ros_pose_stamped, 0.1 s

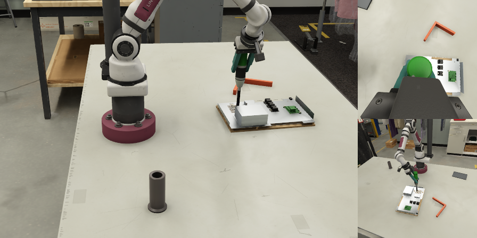R 372 96 926, -4 50 -87, 100 7 -1, 33. Camera 1 -1324 1496, 11 88 -47, 99 -11 2
pose: {position: {x: 0.3722, y: 0.0962, z: 0.9258}, orientation: {x: -0.660, y: -0.705, z: -0.174, w: 0.192}}
gripper: {position: 0.0332}

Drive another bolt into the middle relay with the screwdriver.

pose: {position: {x: 0.3739, y: 0.0951, z: 0.9218}, orientation: {x: -0.659, y: -0.706, z: -0.174, w: 0.191}}
gripper: {position: 0.0237}
